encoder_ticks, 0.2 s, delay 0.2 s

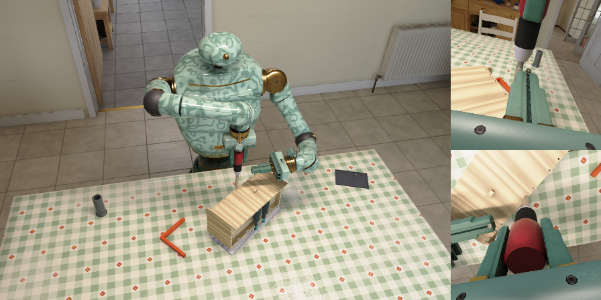R joints 126 9 -100 84 -97 107 38, 476 5 337, 1 0 -100, 1 -100 0, 36. L joints 34 28 -18 105 -93 82 -81, 468 72 267, 0 -100 -6, -100 0 0, 2. Torso joints 287. Base. Camera 1487 -243 1318, -73 14 -67, 18 98 1
3487,2148,909,3001,943,3261,2476,36,2440,2362,1849,3247,993,2985,1121,2,287,0,0,2048

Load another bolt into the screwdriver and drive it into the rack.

3481,2152,909,3006,941,3254,2481,0,2440,2362,1848,3245,993,2986,1120,0,287,0,0,2048
